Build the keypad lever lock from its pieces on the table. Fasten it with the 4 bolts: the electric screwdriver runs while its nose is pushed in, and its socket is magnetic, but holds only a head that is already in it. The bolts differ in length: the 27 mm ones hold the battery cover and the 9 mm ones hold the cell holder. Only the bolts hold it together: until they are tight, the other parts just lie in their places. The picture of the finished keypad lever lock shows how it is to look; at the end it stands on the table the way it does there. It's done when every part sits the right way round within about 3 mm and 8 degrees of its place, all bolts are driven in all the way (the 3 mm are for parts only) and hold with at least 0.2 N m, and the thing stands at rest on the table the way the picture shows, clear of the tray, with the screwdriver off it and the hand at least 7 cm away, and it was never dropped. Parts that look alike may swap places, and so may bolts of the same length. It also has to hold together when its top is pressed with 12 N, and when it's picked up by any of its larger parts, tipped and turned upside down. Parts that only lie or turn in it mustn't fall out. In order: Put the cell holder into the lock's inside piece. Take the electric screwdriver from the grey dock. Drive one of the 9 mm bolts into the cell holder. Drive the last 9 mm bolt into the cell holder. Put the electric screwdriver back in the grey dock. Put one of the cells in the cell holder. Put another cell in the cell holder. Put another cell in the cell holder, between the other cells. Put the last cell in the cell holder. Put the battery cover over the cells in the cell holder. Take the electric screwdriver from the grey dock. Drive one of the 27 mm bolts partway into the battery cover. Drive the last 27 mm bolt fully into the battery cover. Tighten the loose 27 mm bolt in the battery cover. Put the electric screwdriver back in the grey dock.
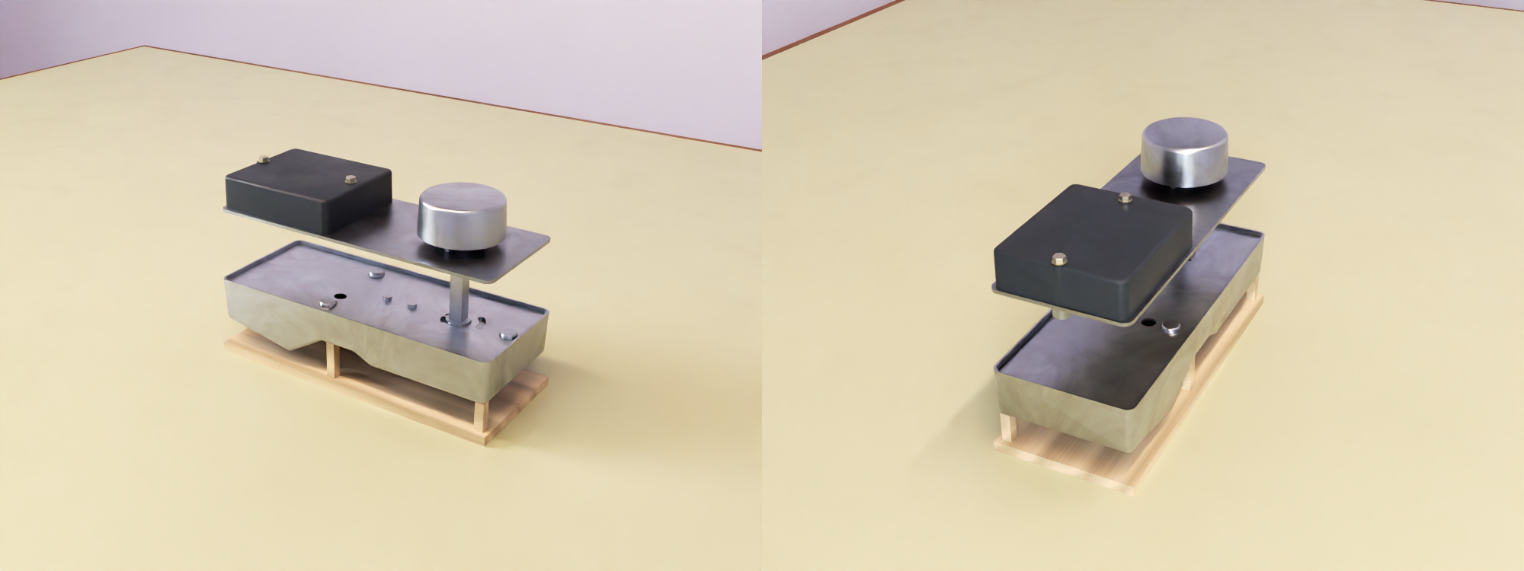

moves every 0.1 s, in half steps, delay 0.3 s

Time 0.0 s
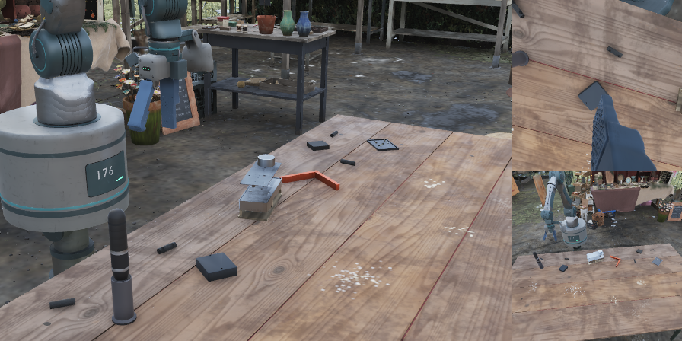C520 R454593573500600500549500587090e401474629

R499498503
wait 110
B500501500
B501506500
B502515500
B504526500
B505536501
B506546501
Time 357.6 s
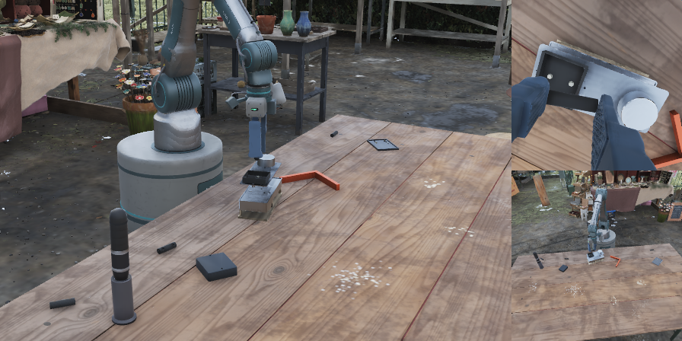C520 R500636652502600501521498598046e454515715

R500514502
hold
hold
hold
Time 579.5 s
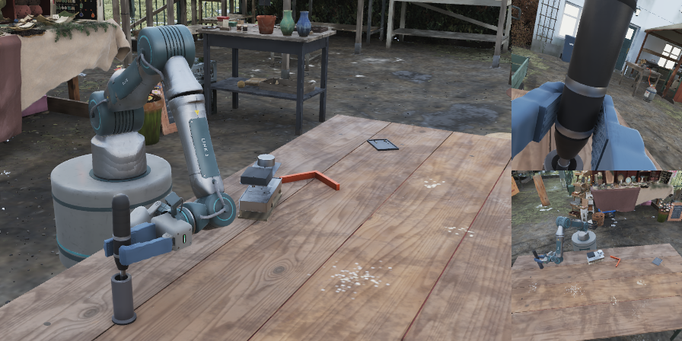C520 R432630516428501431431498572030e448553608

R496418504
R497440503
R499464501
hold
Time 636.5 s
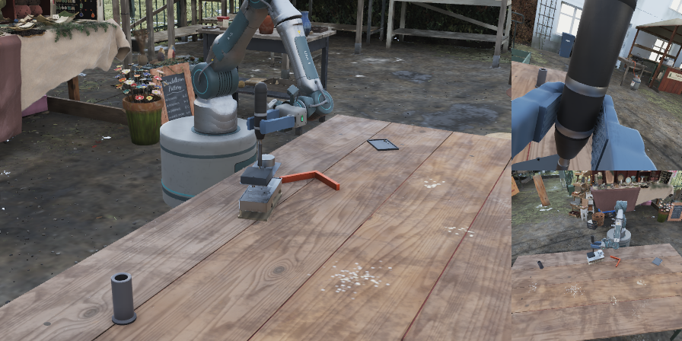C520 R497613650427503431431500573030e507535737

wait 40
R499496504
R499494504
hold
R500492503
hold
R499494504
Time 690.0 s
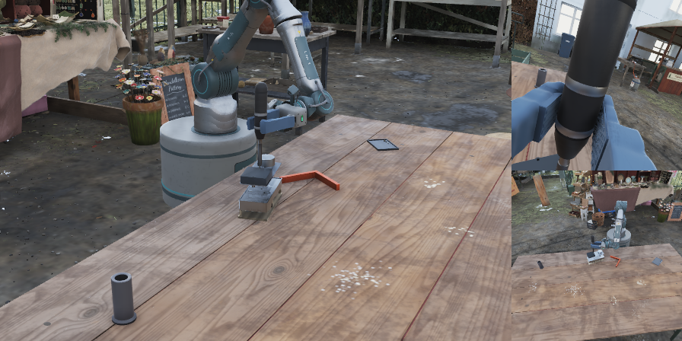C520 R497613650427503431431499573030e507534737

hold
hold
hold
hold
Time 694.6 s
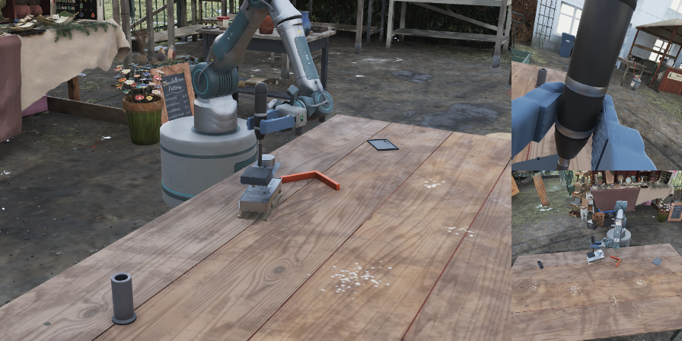C520 R497613651427503431431500573030e507535737

hold
R500502503
R500502503
hold
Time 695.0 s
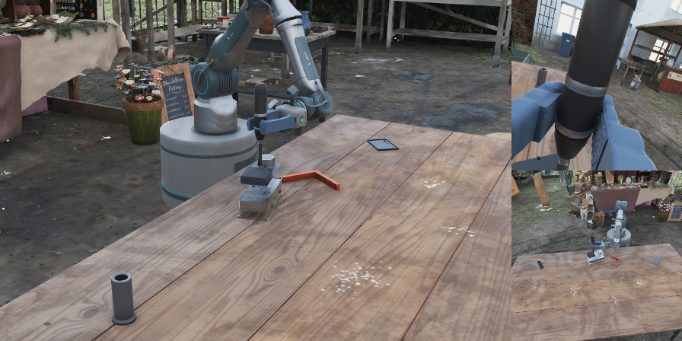C520 R497614651427503431431500573030e507535737

R499504501
hold
hold
hold
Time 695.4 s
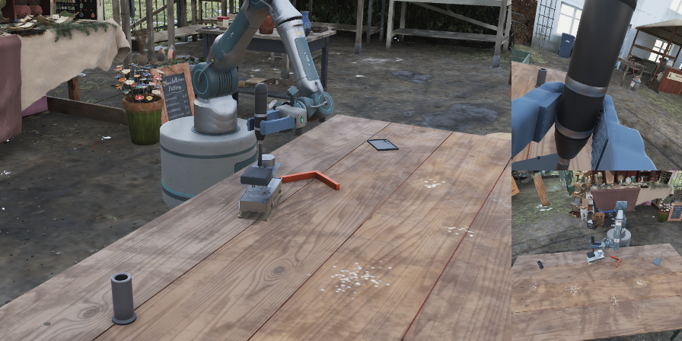C520 R497614651427503431431500573030e507535737

hold
hold
hold
hold
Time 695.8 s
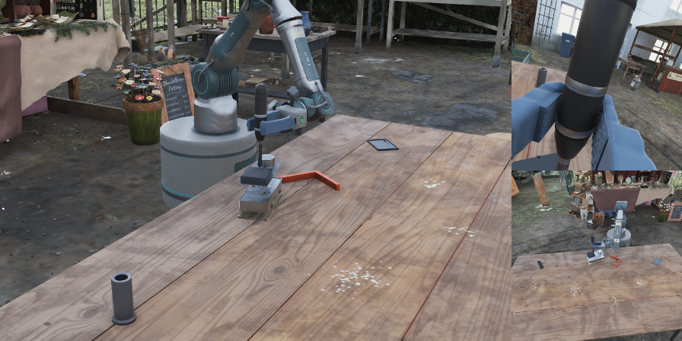C520 R497614650427503431431500573030e507535737

R497504503
hold
hold
hold
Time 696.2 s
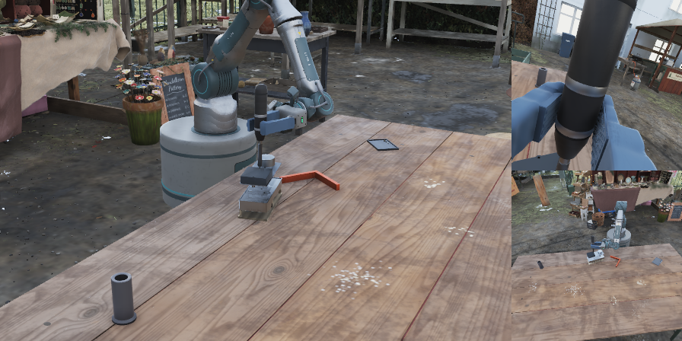C520 R497614650427503431431500573030e507535737

hold
hold
hold
hold
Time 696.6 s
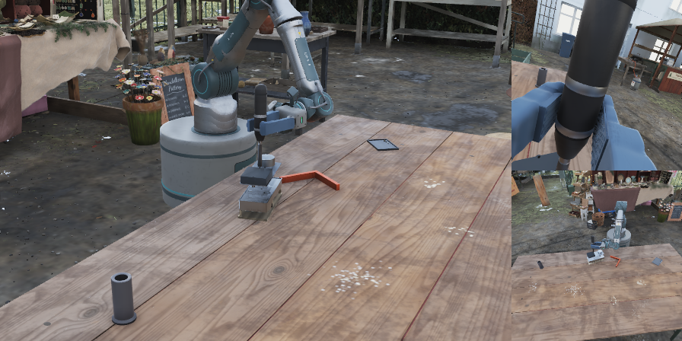C520 R497614651427503431431500573030e507535737

hold
hold
hold
hold
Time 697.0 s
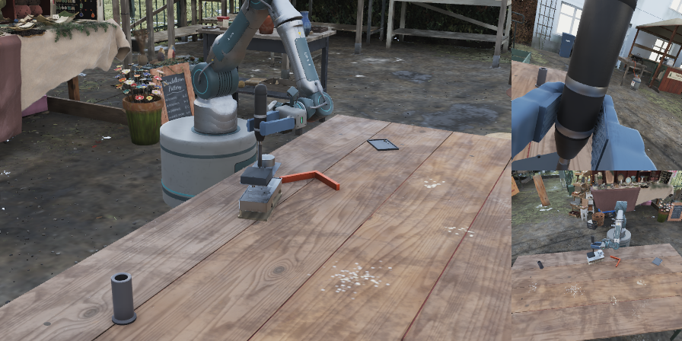C520 R497614651427503431431500573030e507535737

hold
hold
hold
R500500503
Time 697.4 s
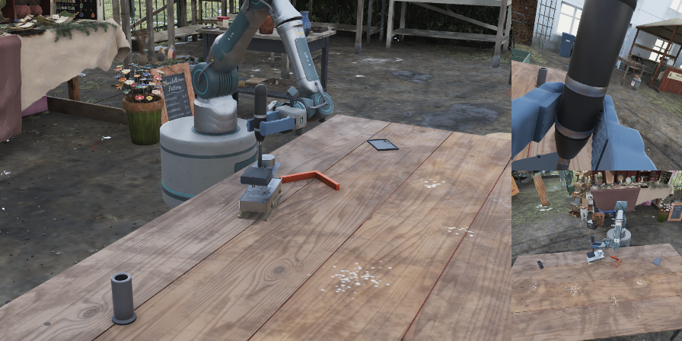C520 R497614651427503431431500573030e507535736

hold
hold
hold
hold
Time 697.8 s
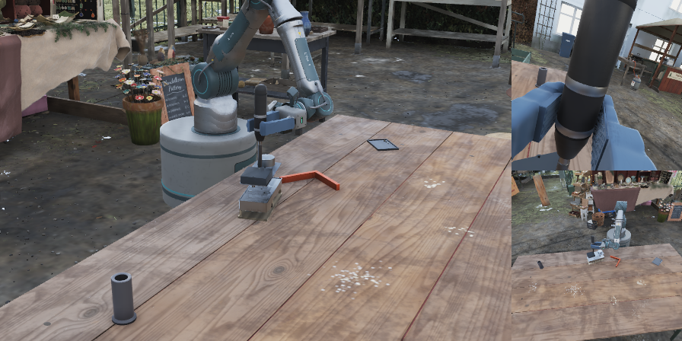C520 R497614651427503431431500573030e507535736

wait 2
R499498501
R500492503
R499486504
R499482504
R499470504
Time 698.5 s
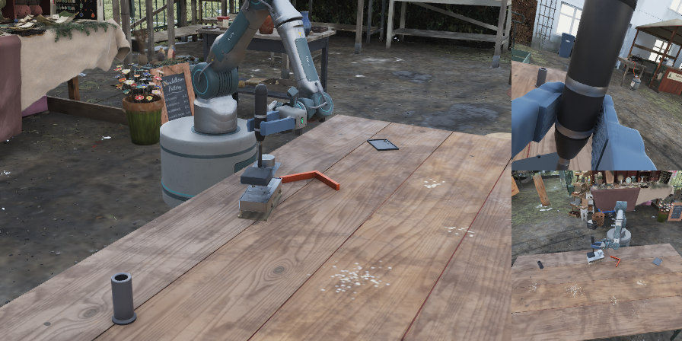C520 R497614650427503431431499573030e507535737

R499466501
R499472501
R499484501
hold
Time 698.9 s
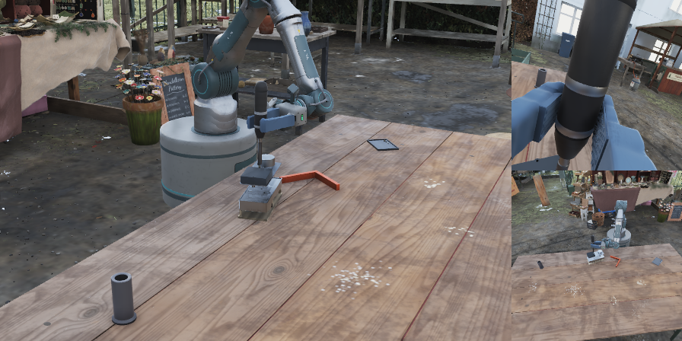C520 R497611651427503431431499573030e505533739

hold
hold
hold
hold
hold
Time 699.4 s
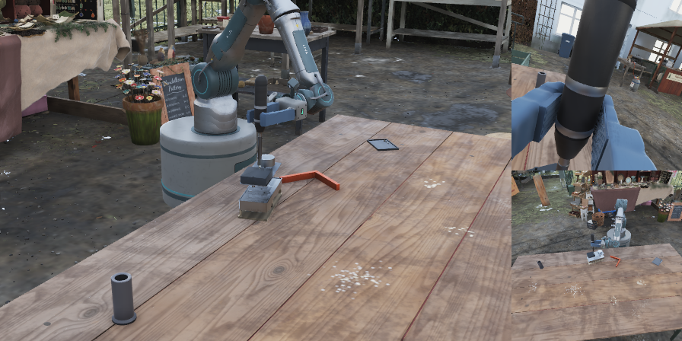C520 R497608650427503431431499573030e505532739

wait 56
R501492504499500499500
R503476508499500496500
R510466521501500490500
R524476545502502477500
R538494568504504466500
R546508577505504463500
R545514577506504460500
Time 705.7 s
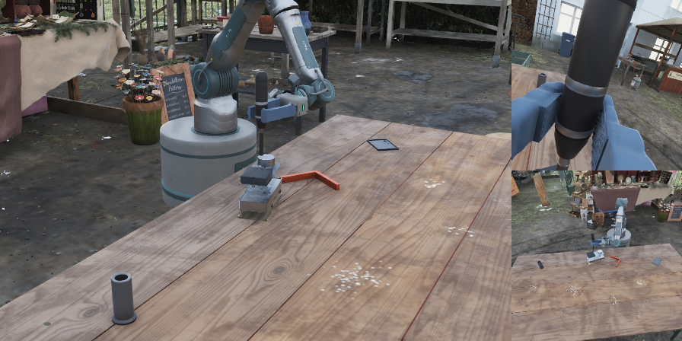C520 R498604653428507431431502573030e502528745

R544514575507506459500
R547510573509506458500
R547510572509508459500
R546512573509508460500
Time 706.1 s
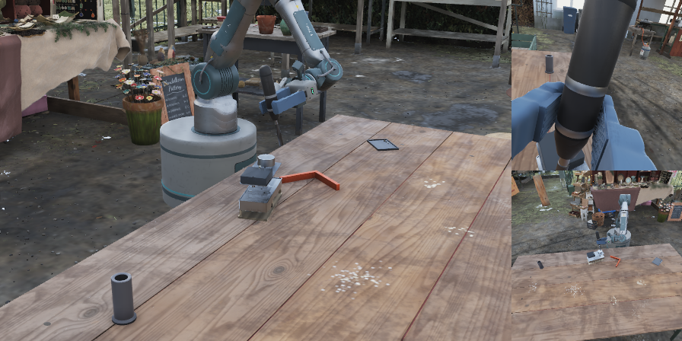C520 R507607667430528434436517575030e500522756

R544514574510508460500
R543514576511508461500
R543516577512510462500
R545518576513512462500
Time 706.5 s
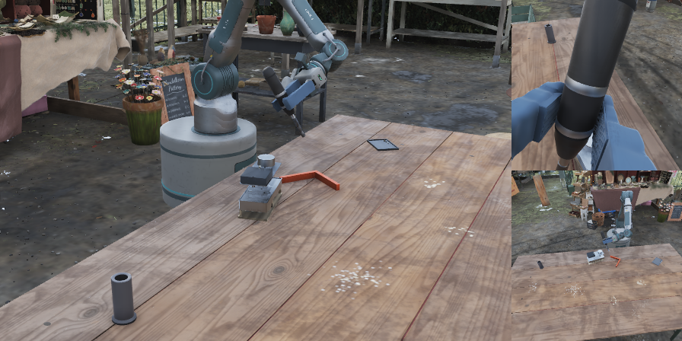C520 R517609682438550440446529579030e495518765

R549520574514512463500
R551520573515512463500
R549520573516514465500
R550520576517516465500
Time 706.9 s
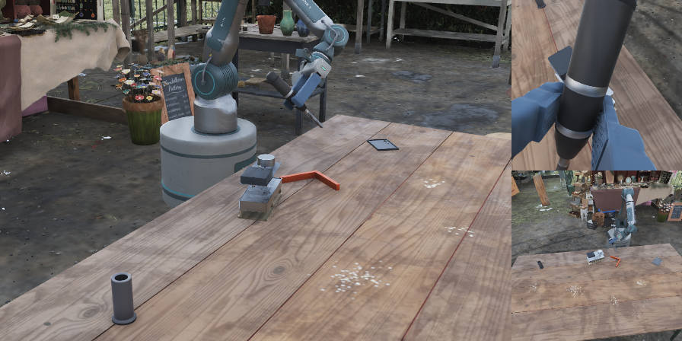C520 R526613697450569448460535585030e490515771

R549518576518518466500
R548516578519518468500
R548516578521518470500
R548518580522518470500
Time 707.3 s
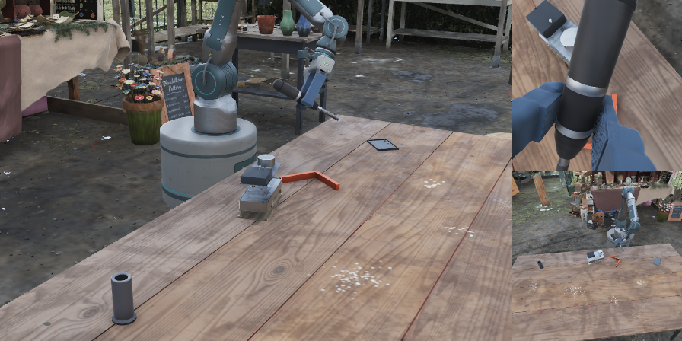C520 R536618712464585461477533592030e486514775

R550522581523520471500
R549524580523522473500
R548524584524524476500
R546522585525524477500
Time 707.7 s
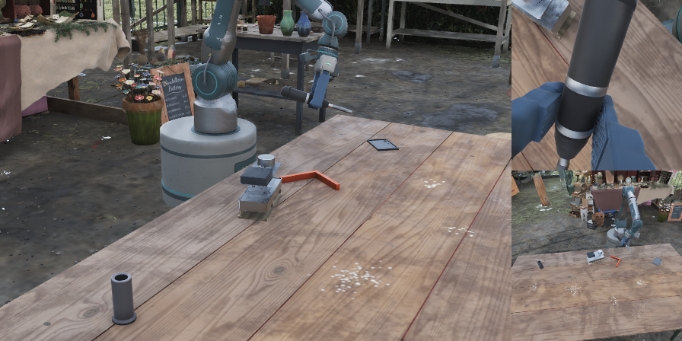C520 R546622728479595477496523597030e484513777

R547520587525524477500
R550520584526526480500
R553520583526528482500
R552520585527528484500
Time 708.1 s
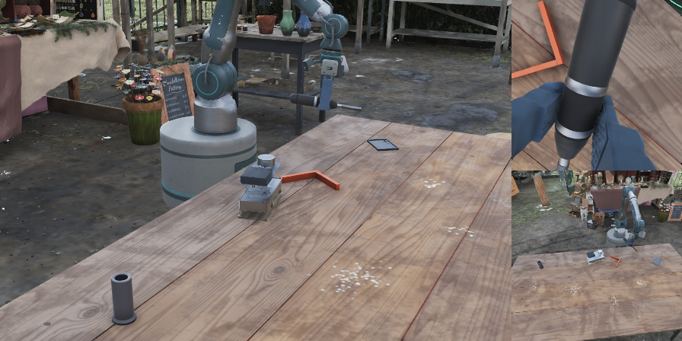C520 R557628747495600497517504599030e485513778

R550520589527528486500
R549520590527528487500
R551520586526530490500
R554522584527532492500
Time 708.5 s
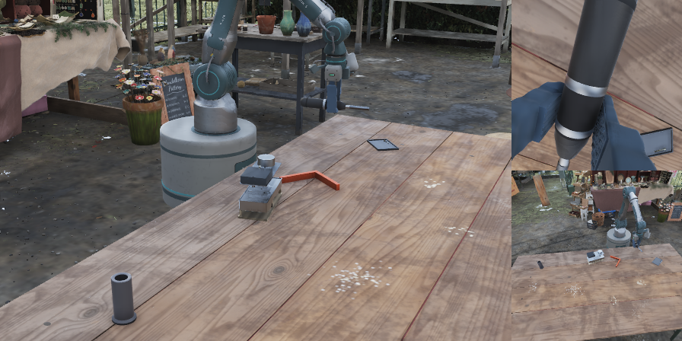C520 R567632762506599512533487594030e489514778

R557522590527532494500
R558524594528532496500
R559524598526532498500
R557524597524532498500
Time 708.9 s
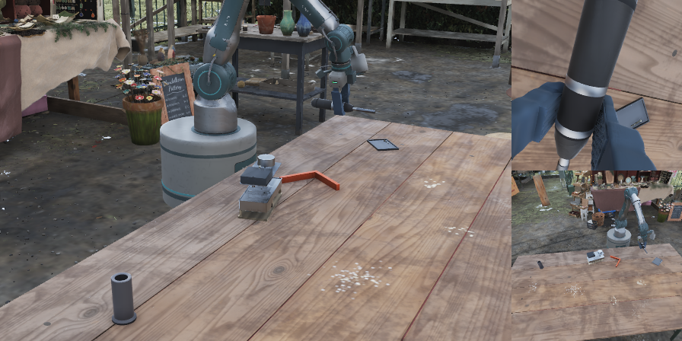C520 R578637779516595527550468581030e496516779

R555524596524532499500
R556528593524534501500
R558532592522534502500
R557534591520534504500
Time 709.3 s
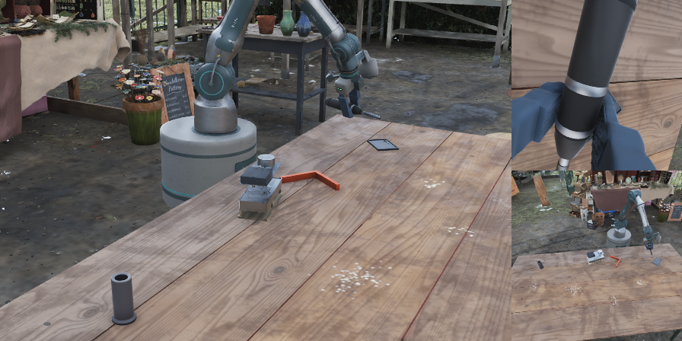C520 R591644802526589539567455559030e506520782

R555534590518534504500
R553534588517534505500
R552532585518534504500
R548532575515530504500
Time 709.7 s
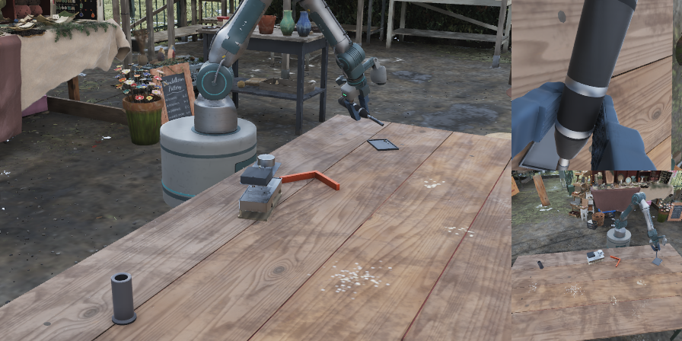C520 R602650818532584543579451538030e518526789

R532532552512520502500
R518528527506510501500
R505516507
hold
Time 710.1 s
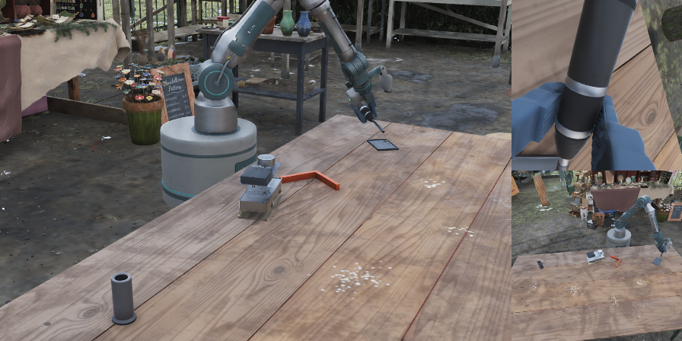C520 R612658835539581544586451515030e527533797

hold
hold
R496498500502500502500
hold
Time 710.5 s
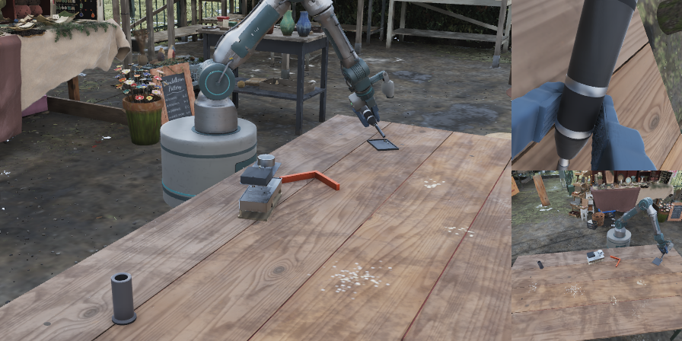C520 R614661837540580544586451512030e529535798

hold
hold
hold
hold
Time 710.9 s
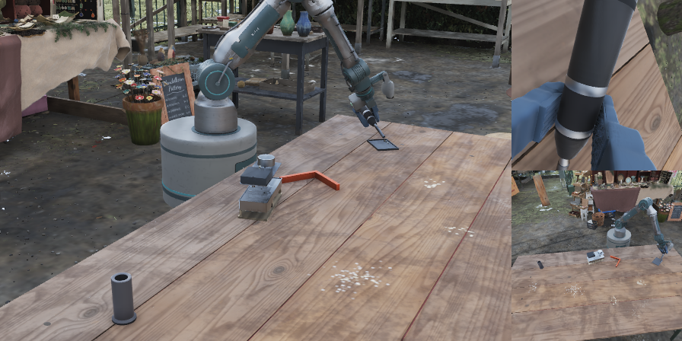C520 R614662837539581544587451511030e529535797

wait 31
R498496498
R499500494
R497502492500500498500
R495502493
R494502495
R496502498
R496502500
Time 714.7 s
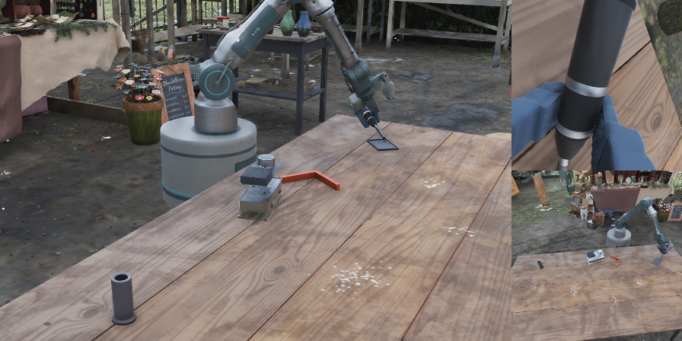C520 R614662836540580544586451511030e529536797

R496500500
R496500498
R496500498
R496500498
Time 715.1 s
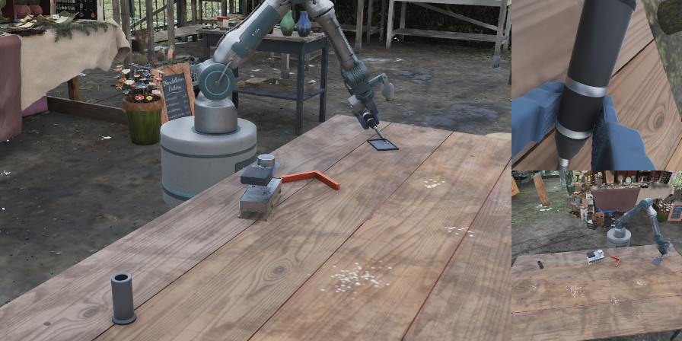C520 R613664836540580544586451511030e530536797

R496494500
hold
R498494500
hold
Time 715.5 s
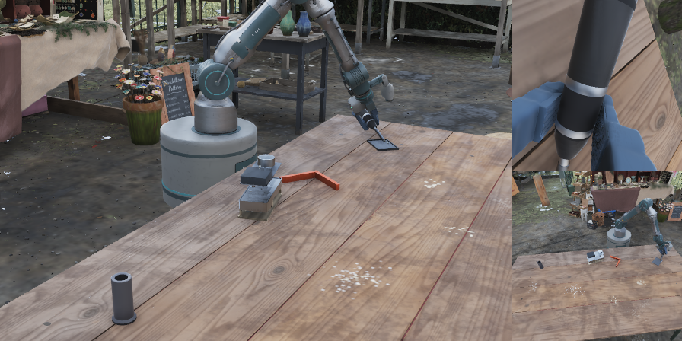C520 R613664835540580544586450512030e530536797

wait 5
R496496498
R499496494
R501496488502500502500
R504496482
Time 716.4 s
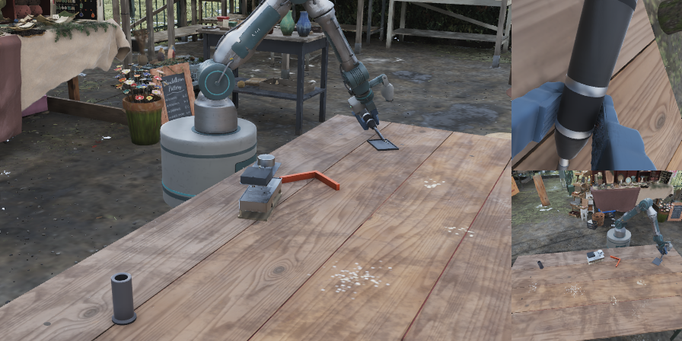C520 R613664835540580544586451511030e530536797

R506496479
R506496479
R506496479
R502496478
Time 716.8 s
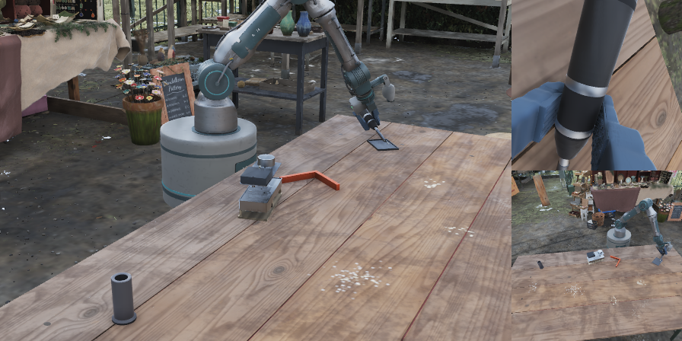C520 R614664833540581544587451511030e531537795

R502496480
R502496482
R504496480
R504496478
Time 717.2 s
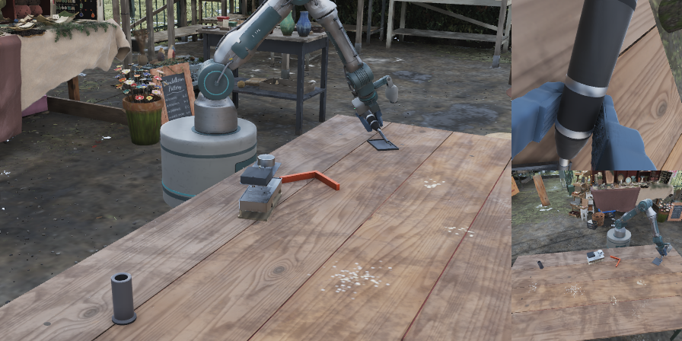C520 R616664828539580544587451511030e532537793

R505496476
R504496478
R504496480
R502496484
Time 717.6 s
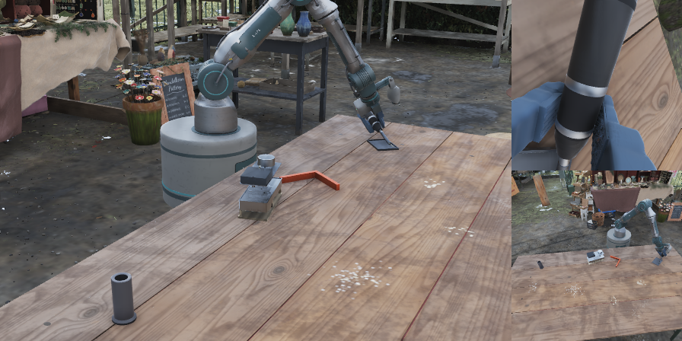C520 R617664824539580544587451511030e532537791

R501496488
hold
hold
hold
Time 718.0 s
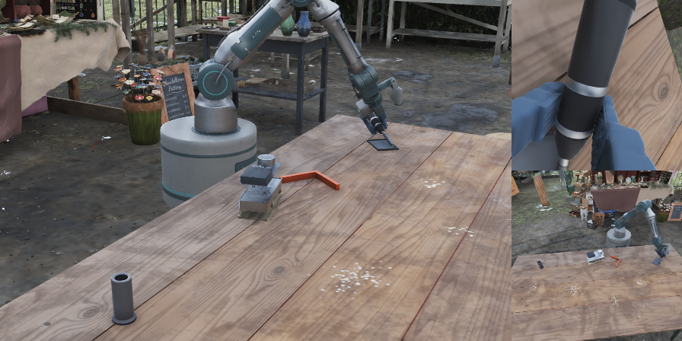C520 R618664821539580544587451511030e533538789

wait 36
R498496498
R498496496
R499498494
hold
R496498496499498506500
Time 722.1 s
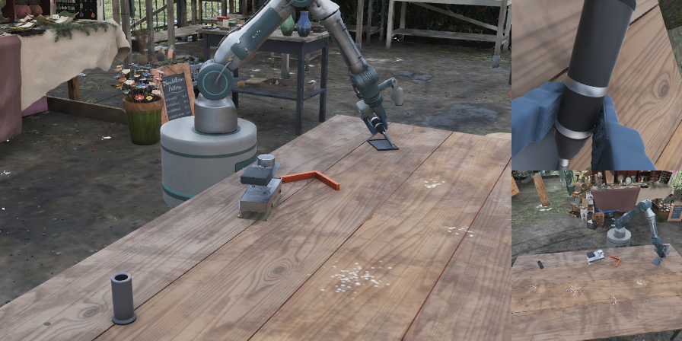C520 R619664820540580544587451511030e533538789

R494500497496494518500
R495502495493490525500
R495504495490490527500
R495502495493492519500
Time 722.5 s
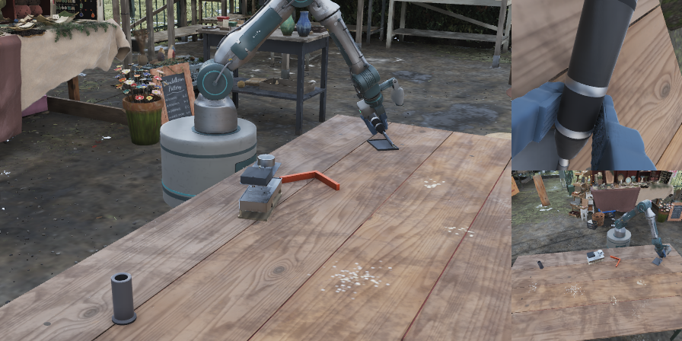C520 R619664820535583544589456514030e534539789

R497500495
hold
hold
hold
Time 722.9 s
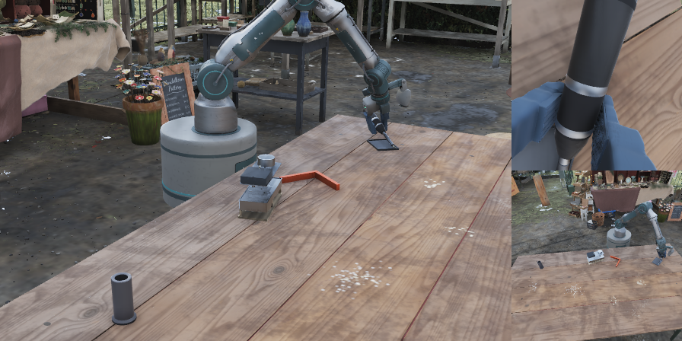C520 R618665820521589541593468521030e536541790

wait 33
R499498496500500502500
R495498497498496510500
R491500496494492519500
R491502496493490525500
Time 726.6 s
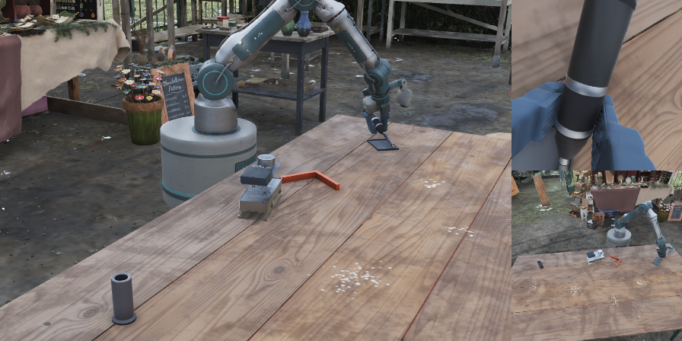C520 R618665820521589541593468521030e536541790

R491502494490488526500
R493500496491488527500
R493500494491490524500
R495498494495494517500
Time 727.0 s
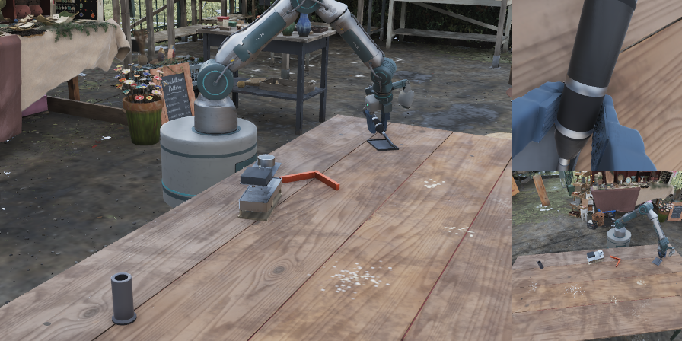C520 R617666820507592538595482527030e540545791

hold
hold
hold
hold
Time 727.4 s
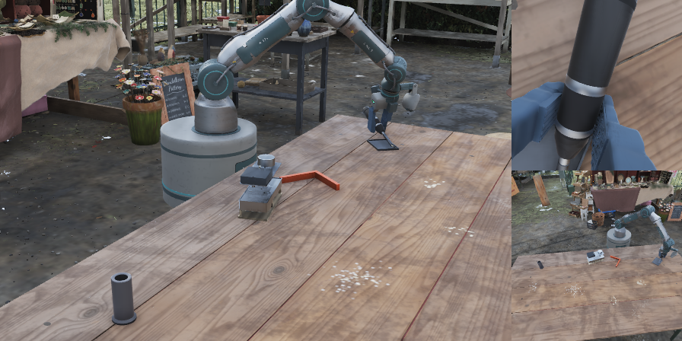C520 R616666820491594533595497532030e544550792

hold
hold
hold
hold
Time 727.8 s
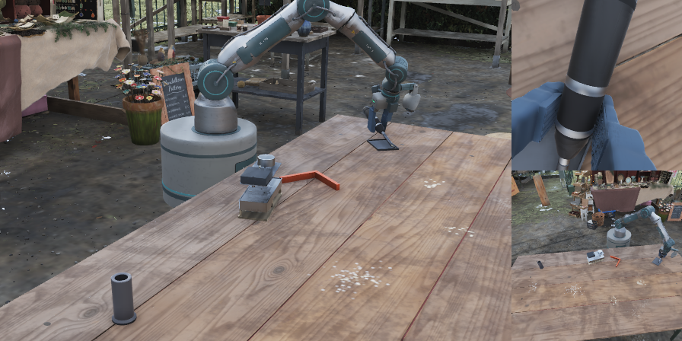C520 R616666820491594533595497533030e544550792

hold
hold
hold
hold
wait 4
